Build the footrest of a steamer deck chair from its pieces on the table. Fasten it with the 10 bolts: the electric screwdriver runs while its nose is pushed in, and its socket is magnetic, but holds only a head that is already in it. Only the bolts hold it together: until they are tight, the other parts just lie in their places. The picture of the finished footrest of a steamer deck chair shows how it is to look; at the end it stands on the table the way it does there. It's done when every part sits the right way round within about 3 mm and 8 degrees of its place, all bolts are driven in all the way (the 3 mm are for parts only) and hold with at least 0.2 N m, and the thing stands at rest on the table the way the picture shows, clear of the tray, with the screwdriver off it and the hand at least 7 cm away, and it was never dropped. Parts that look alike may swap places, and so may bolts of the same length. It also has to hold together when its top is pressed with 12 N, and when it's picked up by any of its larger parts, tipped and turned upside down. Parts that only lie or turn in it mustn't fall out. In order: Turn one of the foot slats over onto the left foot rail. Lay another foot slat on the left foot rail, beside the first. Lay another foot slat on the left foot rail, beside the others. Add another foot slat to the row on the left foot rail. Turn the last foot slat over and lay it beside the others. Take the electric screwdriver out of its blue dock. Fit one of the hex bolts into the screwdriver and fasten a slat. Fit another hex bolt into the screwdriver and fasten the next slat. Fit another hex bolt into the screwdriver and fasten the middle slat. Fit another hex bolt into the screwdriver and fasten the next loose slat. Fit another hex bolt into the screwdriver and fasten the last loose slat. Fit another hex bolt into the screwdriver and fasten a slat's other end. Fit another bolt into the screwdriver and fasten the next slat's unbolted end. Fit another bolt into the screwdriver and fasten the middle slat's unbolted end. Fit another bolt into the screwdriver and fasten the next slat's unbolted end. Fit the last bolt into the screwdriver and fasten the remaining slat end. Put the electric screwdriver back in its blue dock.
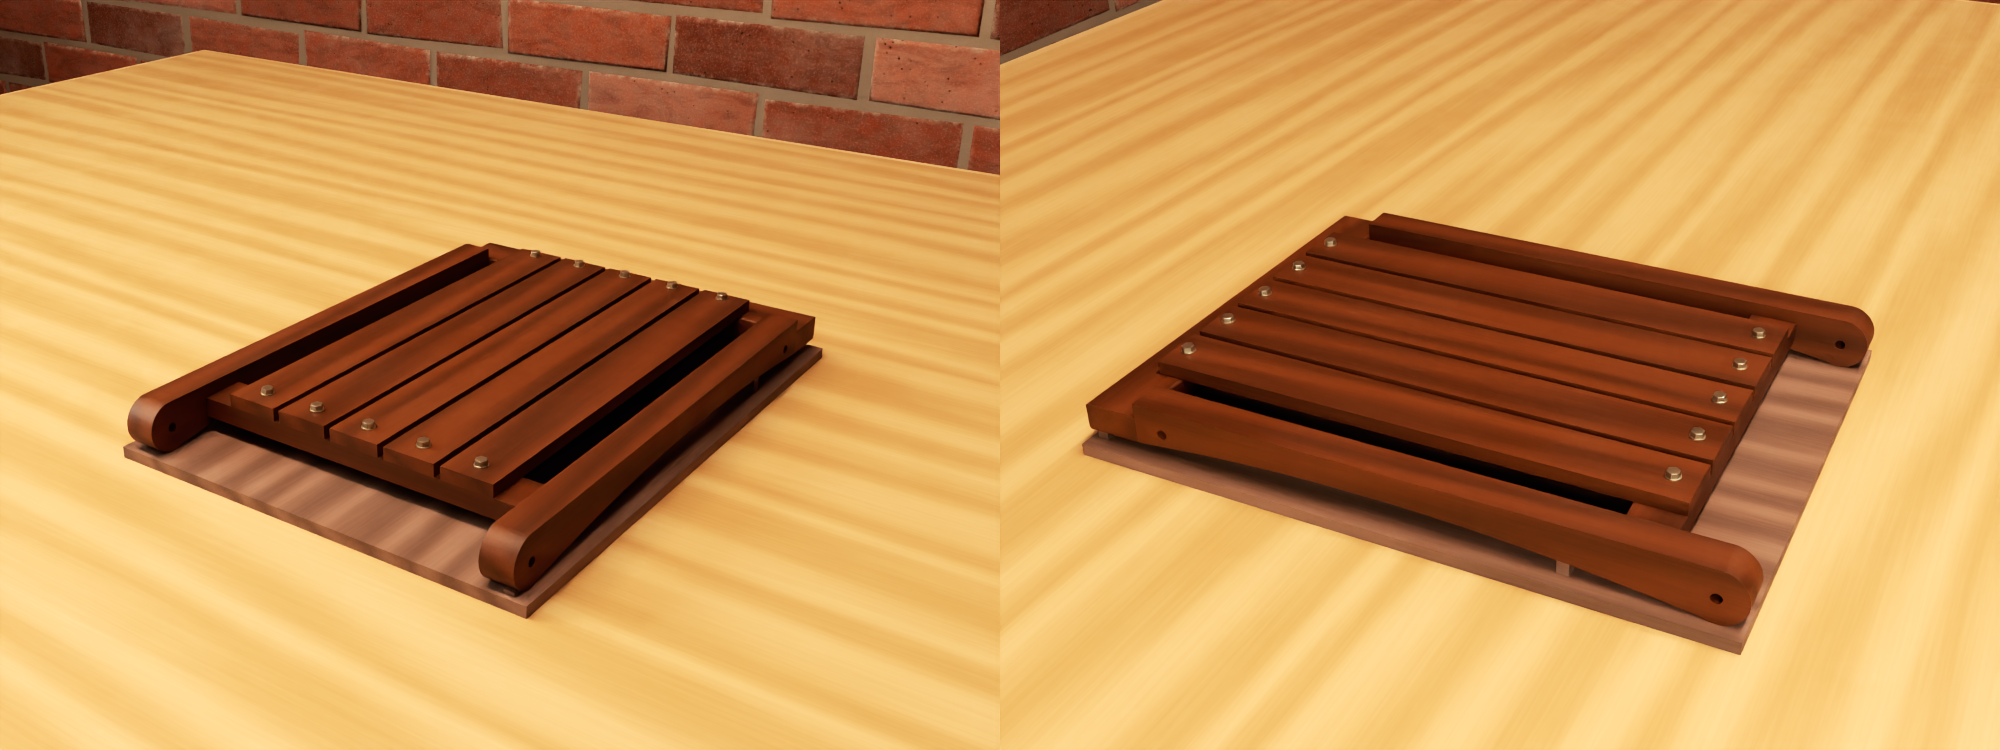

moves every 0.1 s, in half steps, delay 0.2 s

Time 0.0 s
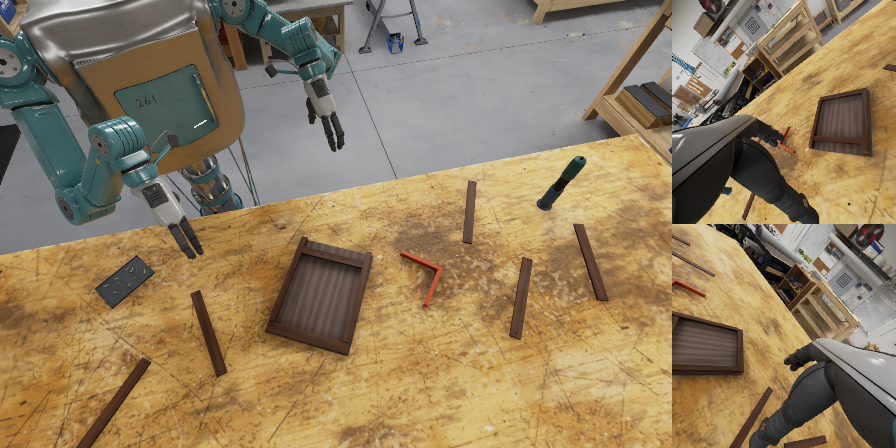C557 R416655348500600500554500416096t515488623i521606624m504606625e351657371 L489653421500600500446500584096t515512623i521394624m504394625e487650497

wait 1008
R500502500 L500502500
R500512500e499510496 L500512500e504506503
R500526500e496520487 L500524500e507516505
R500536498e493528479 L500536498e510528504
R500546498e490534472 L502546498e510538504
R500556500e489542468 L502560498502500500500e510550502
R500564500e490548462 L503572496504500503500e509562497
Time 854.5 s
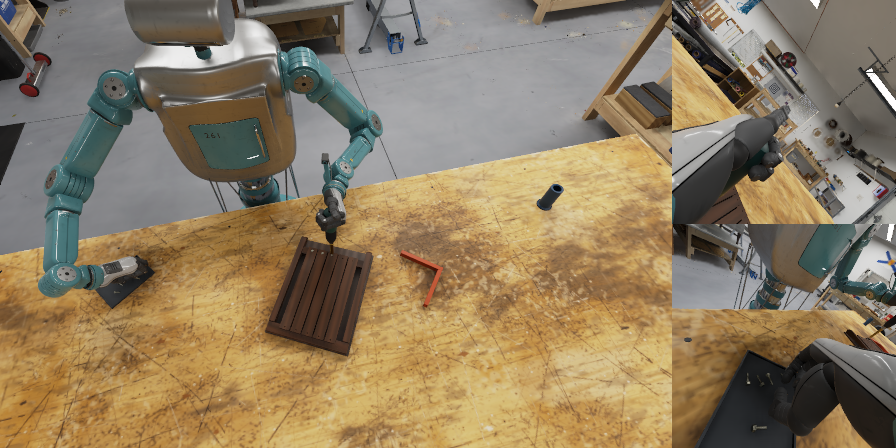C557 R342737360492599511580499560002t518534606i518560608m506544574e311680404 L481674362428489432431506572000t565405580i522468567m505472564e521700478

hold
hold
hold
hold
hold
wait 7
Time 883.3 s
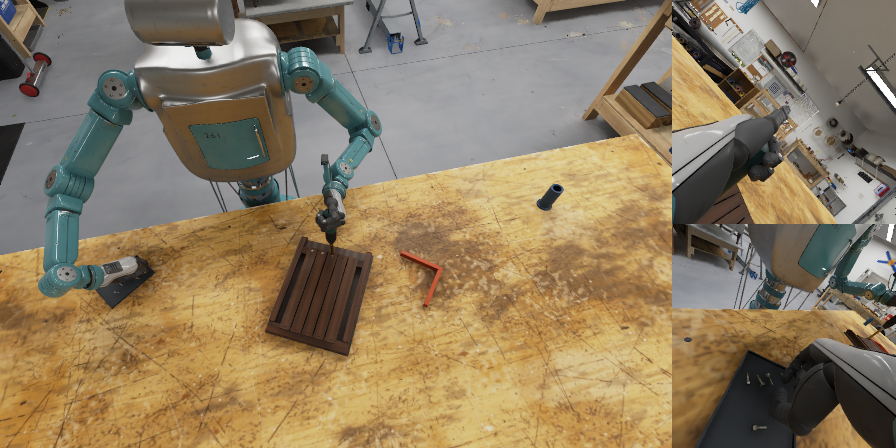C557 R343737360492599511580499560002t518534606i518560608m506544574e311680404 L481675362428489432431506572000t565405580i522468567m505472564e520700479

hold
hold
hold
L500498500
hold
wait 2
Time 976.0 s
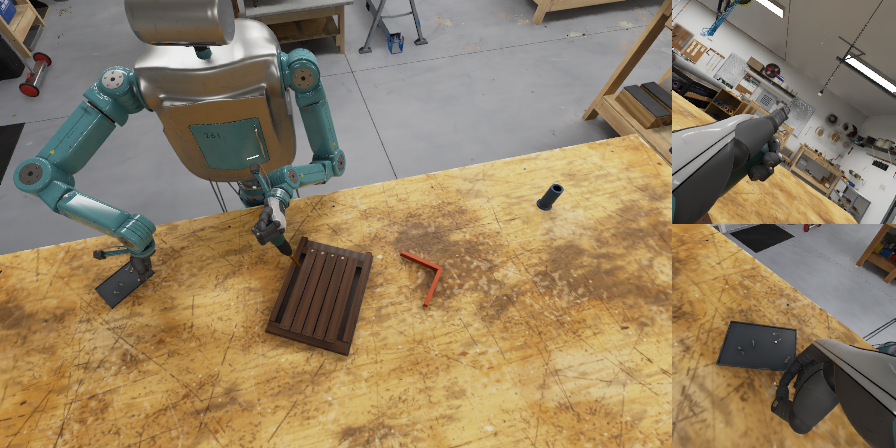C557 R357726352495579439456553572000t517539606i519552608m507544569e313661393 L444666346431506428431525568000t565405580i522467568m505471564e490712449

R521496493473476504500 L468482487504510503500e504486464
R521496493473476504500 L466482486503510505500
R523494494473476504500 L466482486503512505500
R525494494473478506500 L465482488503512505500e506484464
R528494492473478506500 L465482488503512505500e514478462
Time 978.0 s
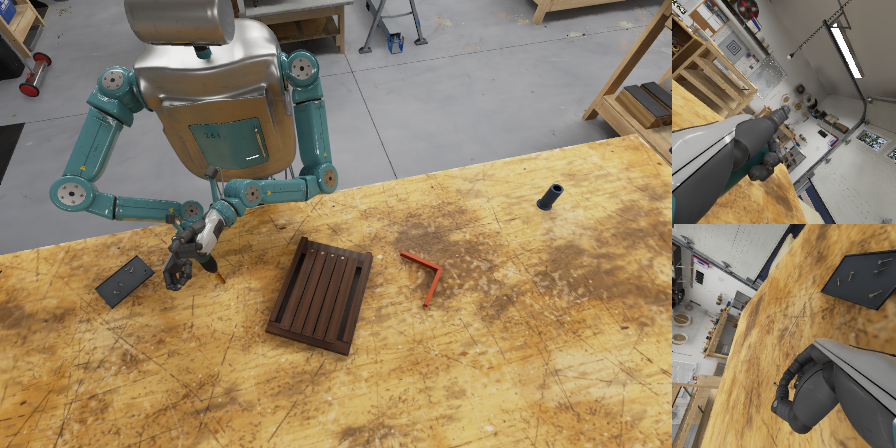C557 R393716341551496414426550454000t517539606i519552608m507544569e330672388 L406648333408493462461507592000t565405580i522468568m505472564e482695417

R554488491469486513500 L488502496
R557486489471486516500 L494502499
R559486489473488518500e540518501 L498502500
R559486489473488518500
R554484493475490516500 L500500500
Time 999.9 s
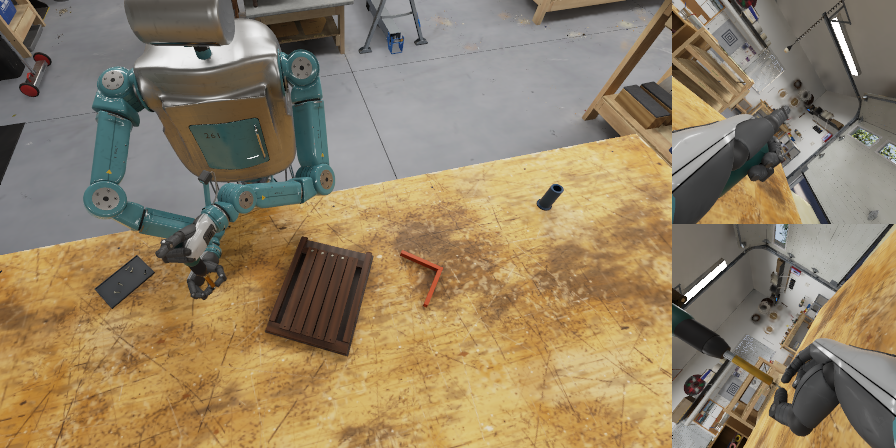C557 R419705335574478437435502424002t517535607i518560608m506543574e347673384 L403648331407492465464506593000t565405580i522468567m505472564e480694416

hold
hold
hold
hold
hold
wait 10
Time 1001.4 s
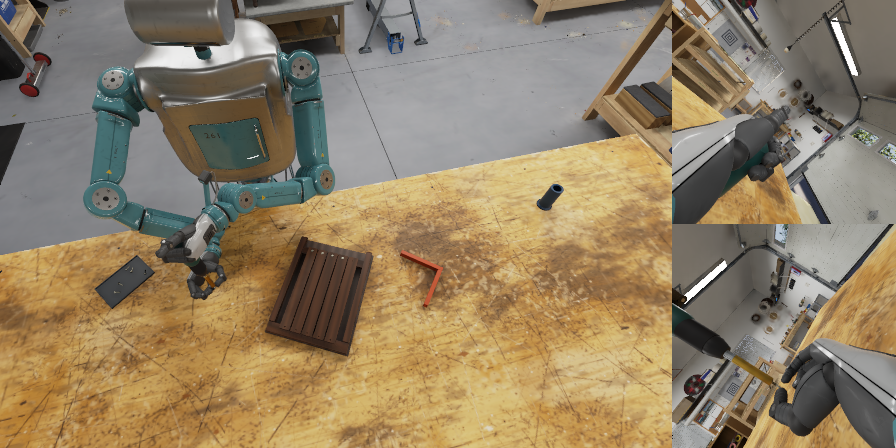C557 R419705335574478437435502424002t517535607i518560608m506543574e347673384 L403648331407492465464506593000t565405580i522468567m505472564e480694416

hold
hold
hold
hold
hold
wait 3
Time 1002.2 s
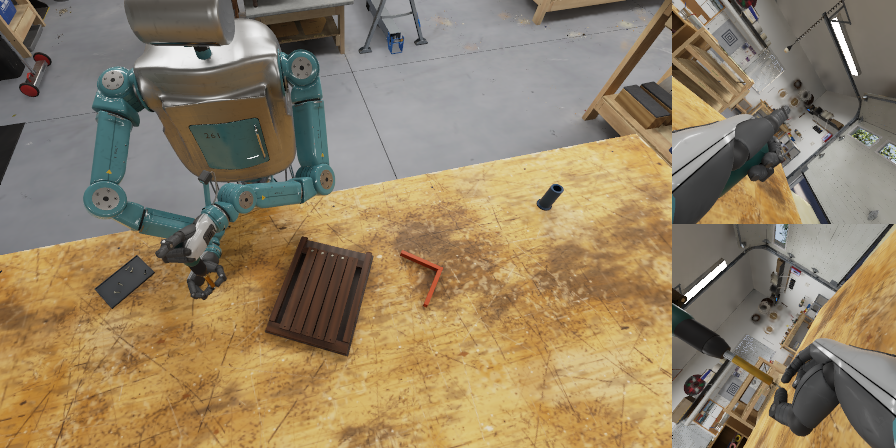C557 R419705335574478437435502424002t517535607i518560608m506543574e347673384 L403648331407492465464506593000t565405580i522468567m505472564e480694416

hold
hold
hold
hold
hold
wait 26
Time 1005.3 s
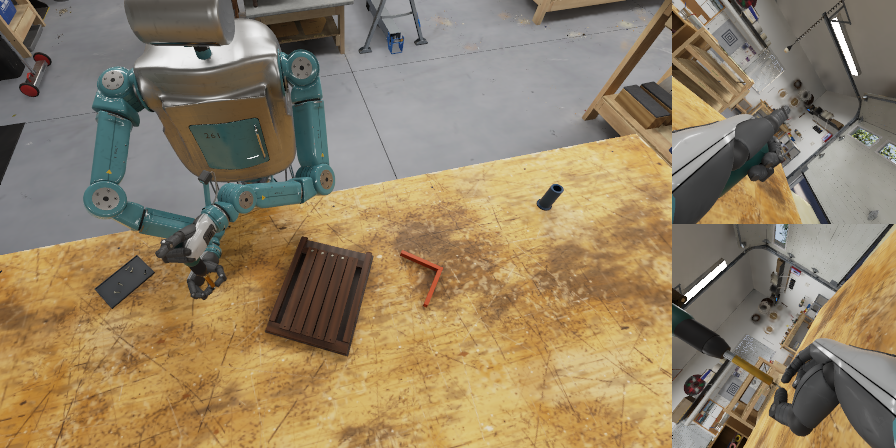C557 R419705335574478437435502424002t517535607i518560608m506543574e347673384 L403648331407492465464506593000t565405580i522468567m505472564e480694416

hold
hold
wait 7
R500500502 L500498500
R495504505 L502492500
R487508508502502498500e485512508 L508488503
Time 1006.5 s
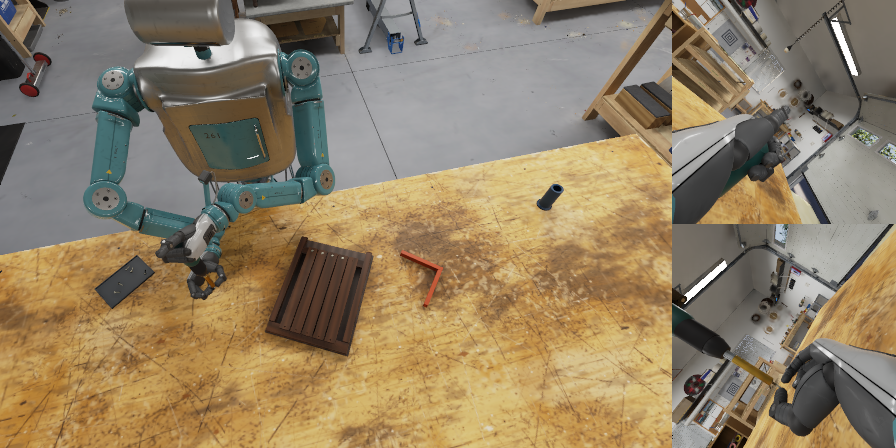C557 R419704335574478437435502424002t517535607i518560608m506543574e347673384 L403648331407492465464506593000t565405580i522468567m505472564e480694416

R472508512507504495500 L517486505500498500500e516496501
R457504513512510488500e460512512 L529490509500494500500
R440496508522516479500 L542498513500492498500
R431490503531522473500 L552508515500490498500
R425482498536526467500 L558510518500490498500e531518532
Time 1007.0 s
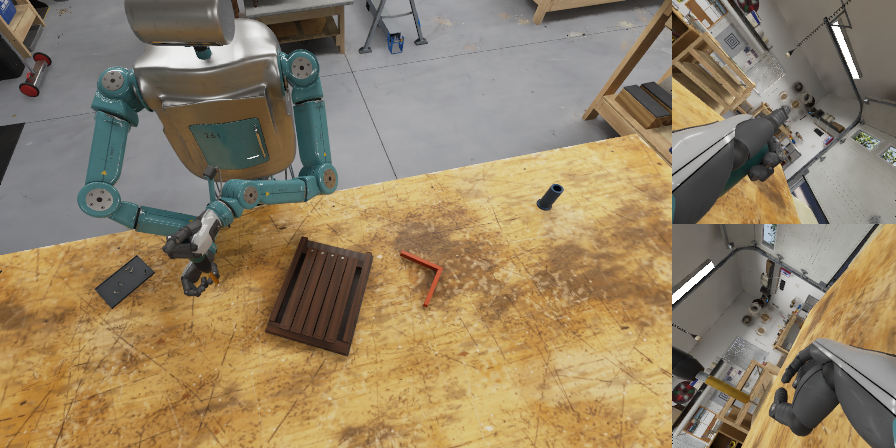C557 R409706337567478429431515429002t517535607i518560608m506543574e339676387 L409646333408491462461506592000t565405580i522468567m505472564e484695417

R425480498540530468500 L558514518500488498500e533518534
R427480498542532468500 L558514518500488500500
R429484498542532468500 L558516518500488500500
R431488499541532470500 L558514516500490498500e533516534
R435490501543532473500 L556514517500490498500e533512534
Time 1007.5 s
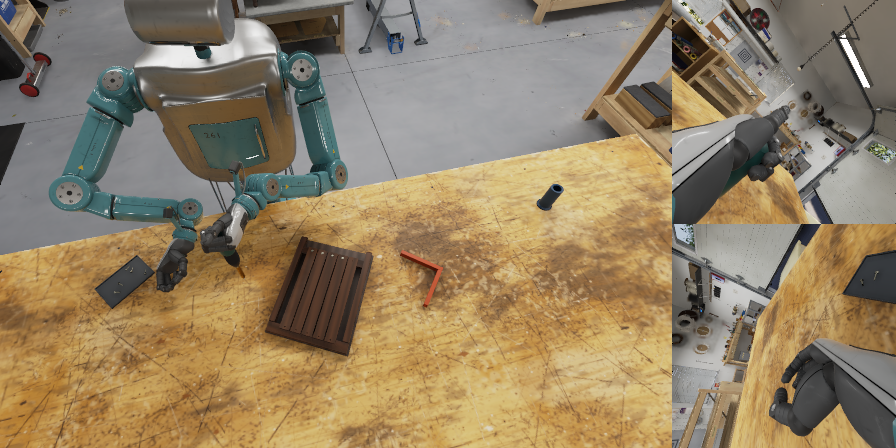C557 R389702336540492409427557463002t517535607i518560608m506543574e324671390 L425650337413491452451506587000t565405580i522468567m505472564e492700427

R439492502543534475500e469470503 L558516518500488498500
R441496502545536475500 L558516518500488498500
R443500503544536477500 L558516516500488500500
R445504503544536479500 L558514516500488500500e528508539
R446508505544536479500 L558514518502490498500
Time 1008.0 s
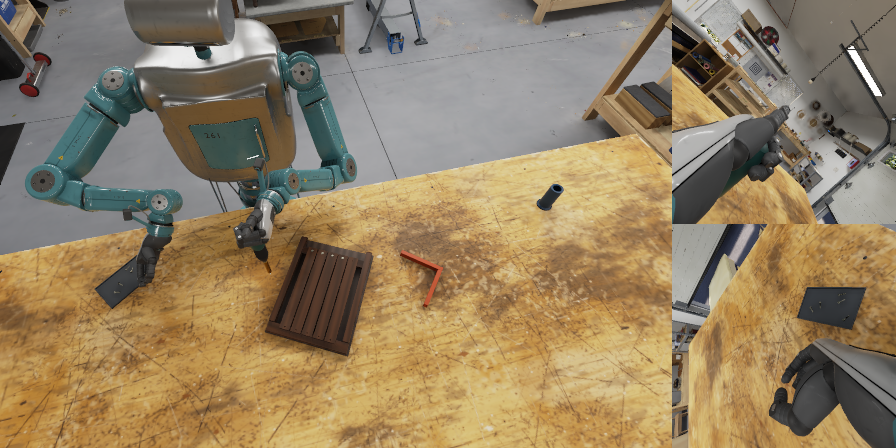C557 R371701337512524404440579512002t517535607i518560608m506543574e315665392 L441655341418491443443506582000t565405580i522468567m505472564e499704437

R448510506544538479500 L560514518502490498500
R450514506544540481500 L560516518500488500500
R453518504544540481500 L560516518500488500500
R456520507542540481500 L558514516500488498500e524502540
R458522507541542482500 L558514516500488498500
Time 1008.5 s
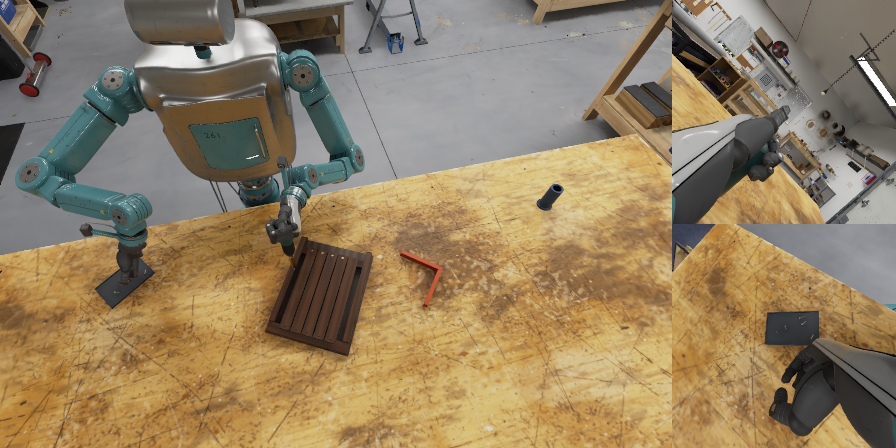C557 R357706339488560421468574560002t517535607i518560608m506543574e312662394 L458659345425491435434506575000t565405580i522468567m505472564e506706448

R462526508539542482500e503494496 L560514518500488500500
R464528508539542482500 L560516518502488500500
R464530510537544484500e501488494 L558516516502490498500
R466536511537544484500 L557516513500490498500
R466538511535546482500 L558514516500488500500
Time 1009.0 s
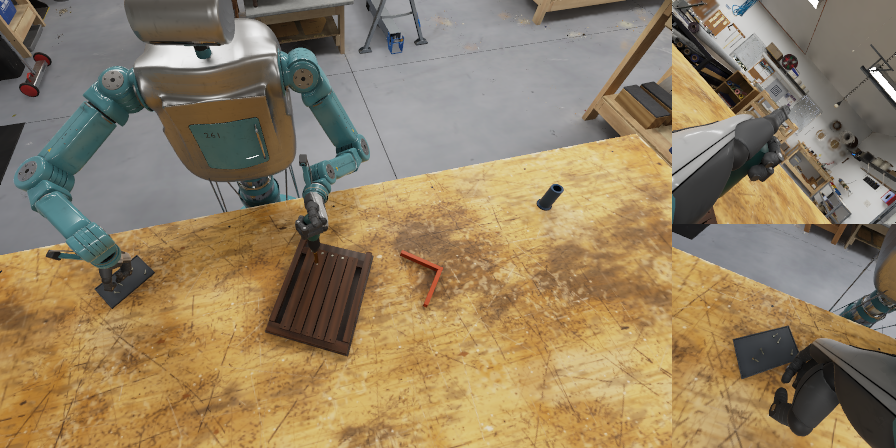C557 R346714343476586455509548587002t517535607i518560608m506543574e312661393 L474663349432491427427506568000t565405580i522467567m505472564e511706459

R467542513535546482500 L558514518500488500500e510496538
R467544513533546483500 L558514518500488498500
R471546514531546483500 L556516515502488498500
R476548512527542484500 L554518515502488500500
R478548511522534487500 L546518514502490500500
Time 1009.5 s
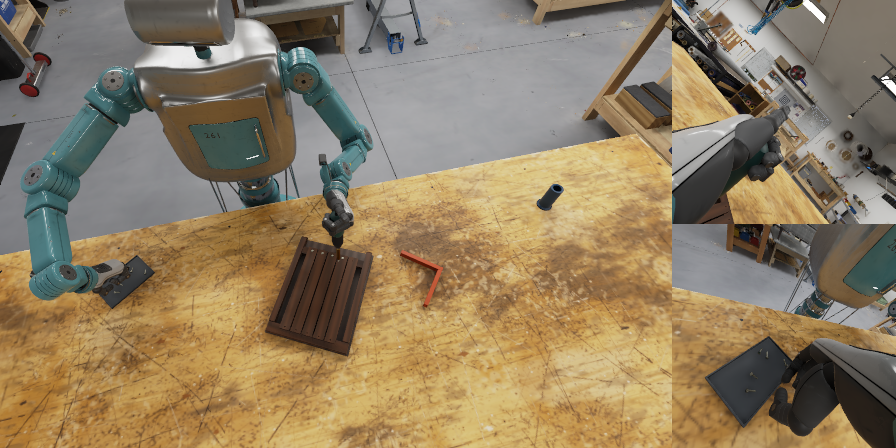C557 R338726347481598495552514584002t517535607i518560608m506543574e316665392 L490667353440491421420506560000t565405580i522468567m505472564e513706469

R485544508515524492500 L535520510500492500500
R491536505509514495500 L524520504
R496524501502506498500 L512518502
R498514500 L504512501
L500506500502498498500
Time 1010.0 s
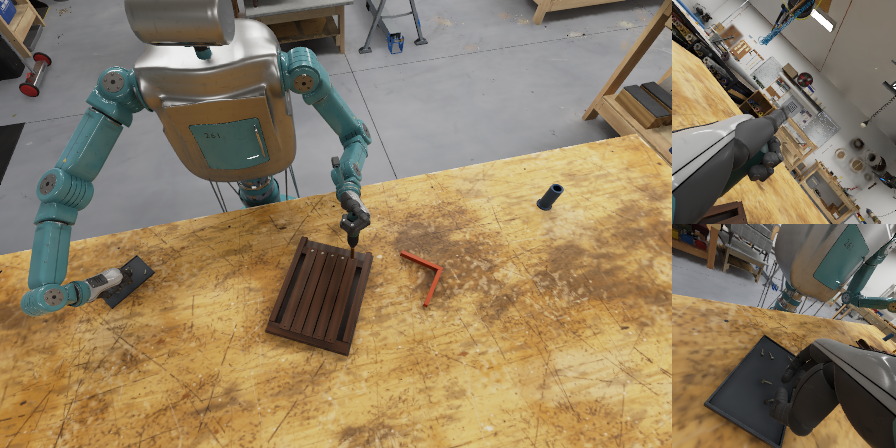C557 R335736350489599511568499573002t517535607i518560608m506543574e322670390 L499673355444491418417506556000t565405580i522468567m505472564e512706475

R500502500 L500500500
hold
hold
hold
hold
hold
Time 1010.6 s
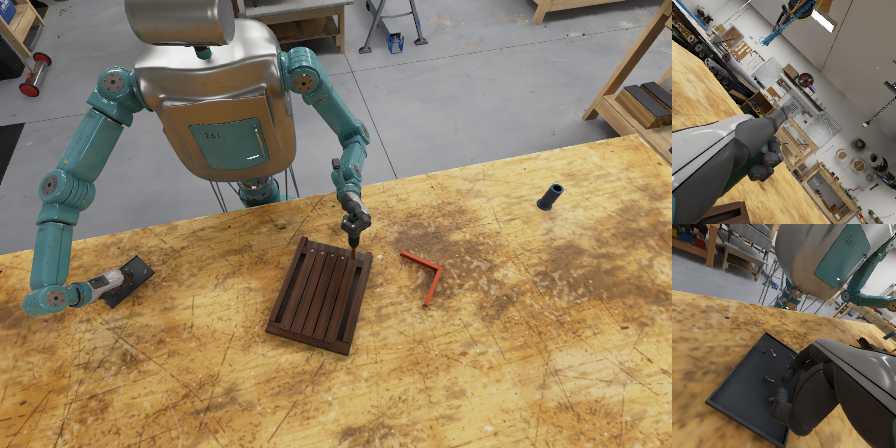C557 R335737350489599510568500573002t517535607i518560608m506543574e322670390 L499673355445491417417506555000t565405580i522468567m505472564e511707475

hold
hold
hold
hold
hold
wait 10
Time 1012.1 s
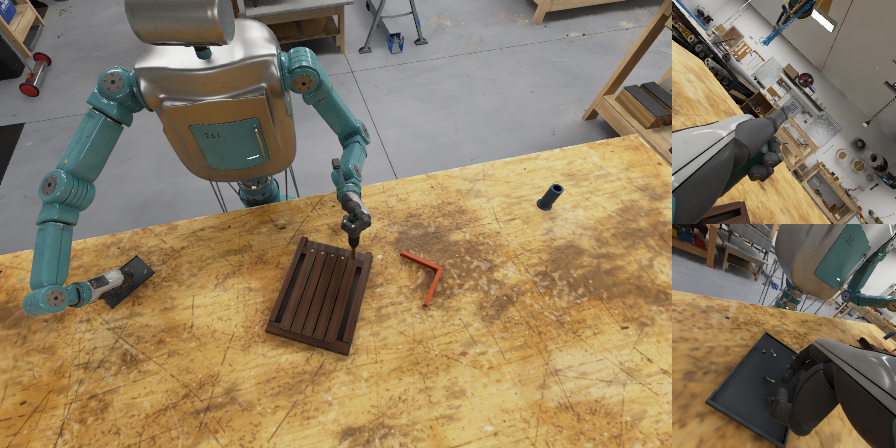C557 R335737350489599510568500573002t517535607i518560608m506543574e322670390 L499673355445491417417506555000t565405580i522468567m505472564e511707475

hold
hold
hold
hold
hold
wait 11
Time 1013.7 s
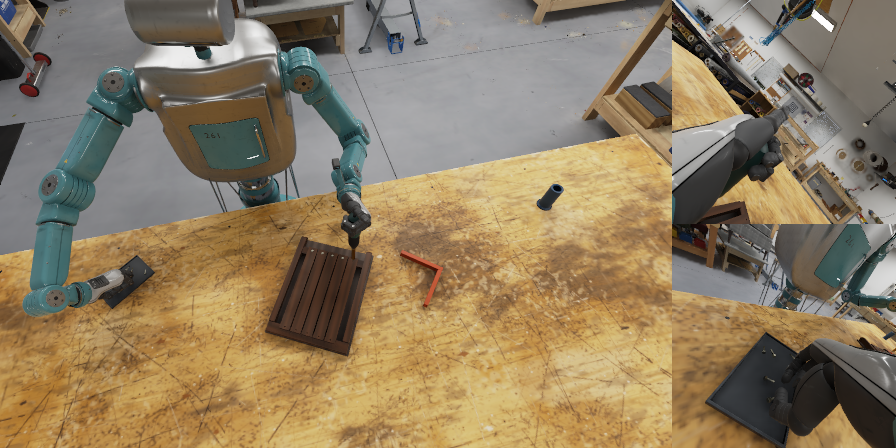C557 R335737350489599510568500573002t517535607i518560608m506543574e322670390 L499673355445491417417506555000t565405580i522468567m505472564e511707475

hold
hold
hold
hold
hold
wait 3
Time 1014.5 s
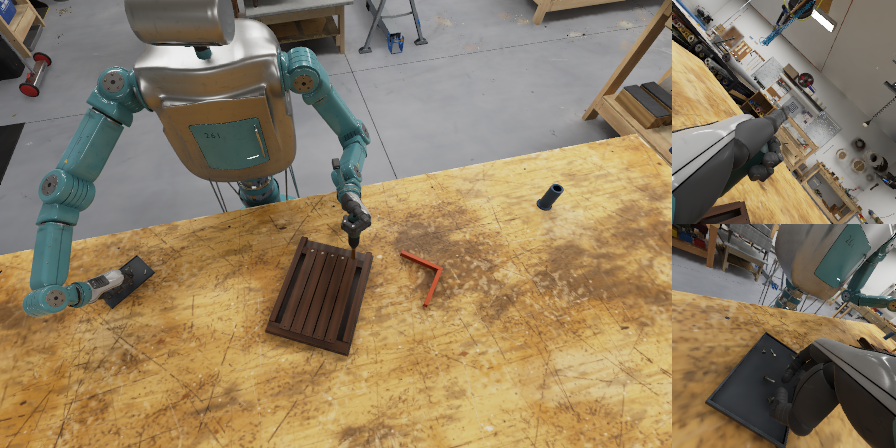C557 R335737350489599510568500573002t517535607i518560608m506543574e322670390 L499673355445491417417506555000t565405580i522468567m505472564e511707475

hold
hold
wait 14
L499500504
L499502506
L499504504
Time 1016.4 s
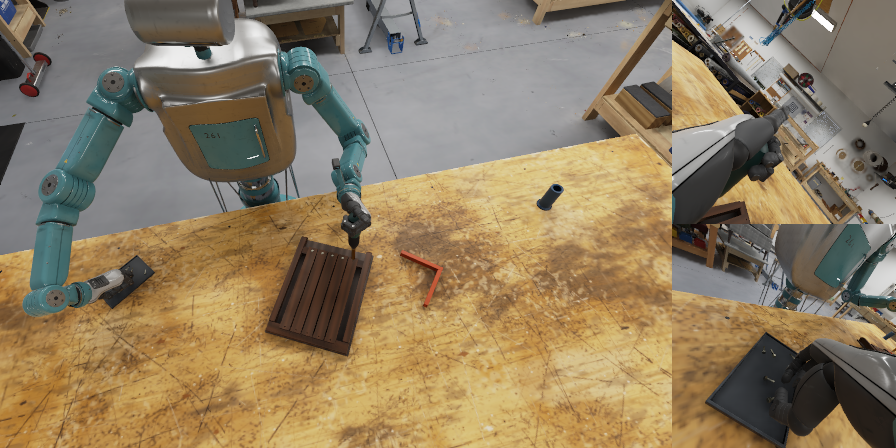C557 R335737350489599510568500573002t517535607i518560608m506543574e322670390 L499674355445491417417506555000t565405580i522468567m505472564e511707475

L500504500
L500506500e506496503
L500506500
L500504500
L498506500
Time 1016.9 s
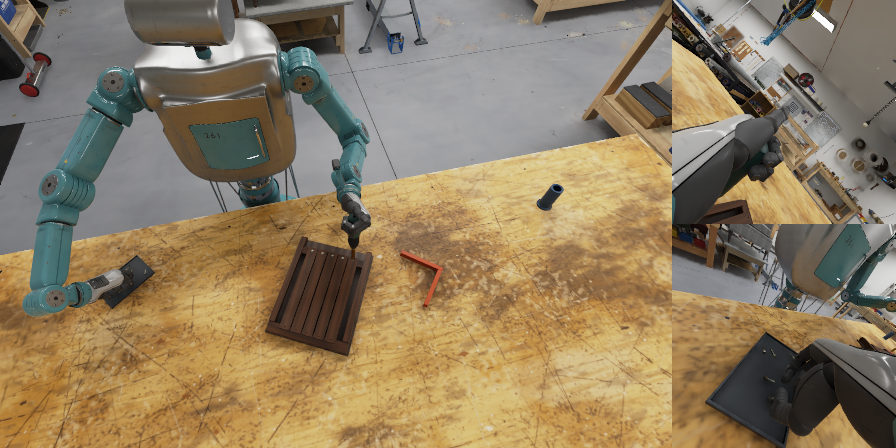C557 R335737350489599510568500573002t517535607i518560608m506543574e322670390 L499675356445491417417506555000t565405580i522468567m505472564e511707476

L498506502
L500506502
hold
hold
hold
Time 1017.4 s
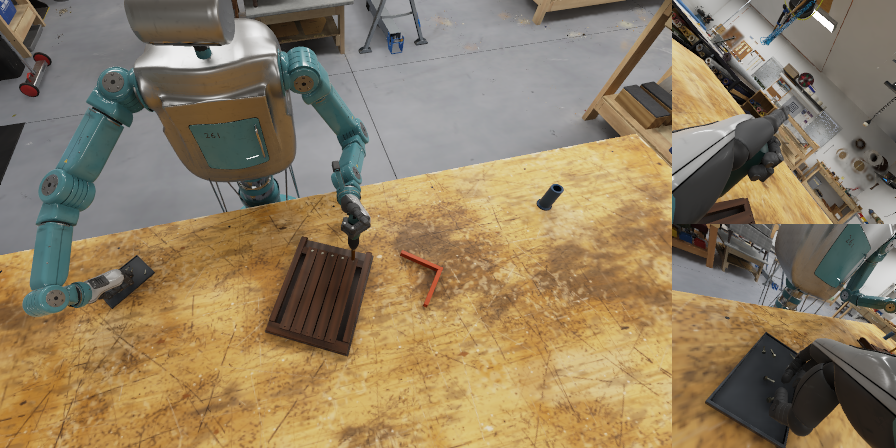C557 R335737350489599510568500573002t517535607i518560608m506543574e322670390 L499677356445491417417506555000t565405580i522468567m505472564e510707477

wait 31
L500500500
L500506500
L500512500
L500514500
L500516500
L500514498
hold
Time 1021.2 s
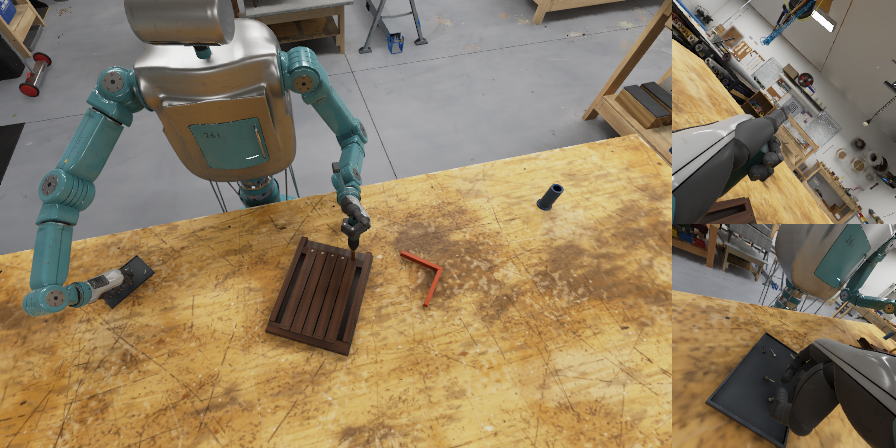C557 R335737350489599510568500573002t517535607i518560608m506543574e322670390 L499678356445491417417506555000t565405580i522468567m505472564e509707477

L502510498502500502500
hold
hold
L500508500
hold
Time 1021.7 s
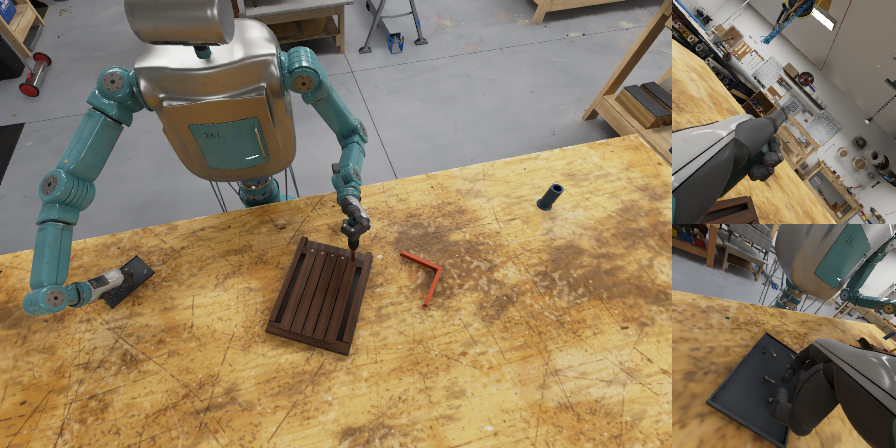C557 R335737350489599510568500573002t517535607i518560608m506543574e322670390 L499679356445492417417506555000t565405580i522467567m505472564e509707477

R498500502 L502510500
R497502506 L502512500
R496502510
R496500512 L500512498
R494500509
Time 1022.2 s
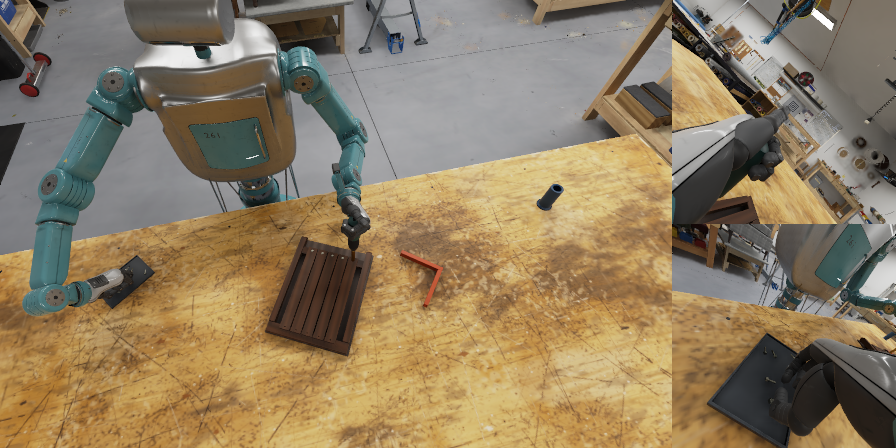C557 R334737351489599510568500573002t517535607i518560608m506543574e321670392 L499679356445492417417506555000t565405580i522467567m505471564e509707478

R496502510
R496502510502500498500
R497504506 L502512500
R500508500
R502510498
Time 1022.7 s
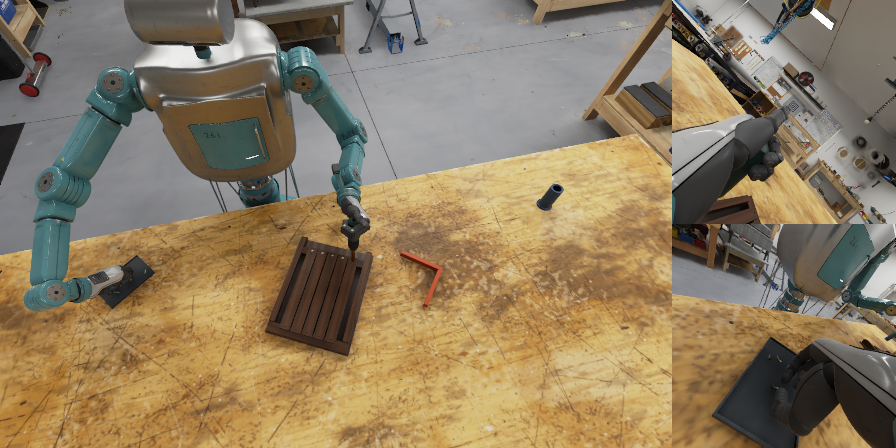C557 R333737354490599511568499573002t517535607i518560608m506543574e318671394 L498679356445493417417506555000t565405580i522467567m505471564e509707477

R500508500
R500504500 L502512498
hold
hold
hold
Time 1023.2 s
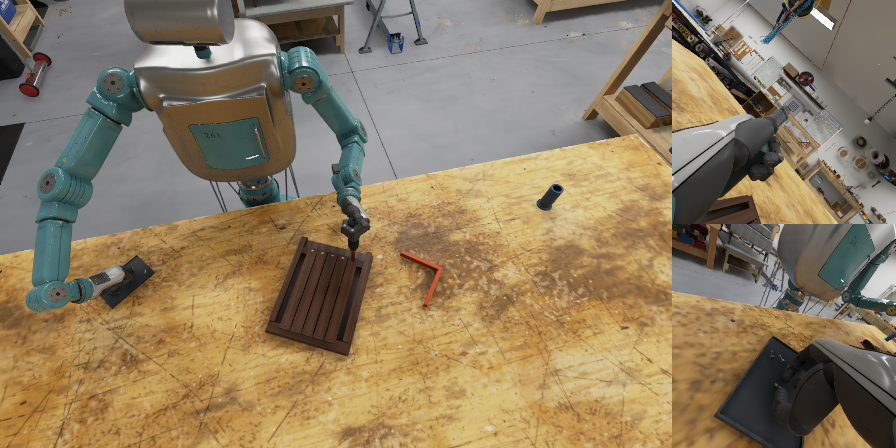C557 R333739354490599511568499573002t517535607i518560608m506543574e319672393 L499680356445493417417506555000t565405580i522467567m505471564e509707478

L500512500
hold
R500502498
L502512498
R500502500
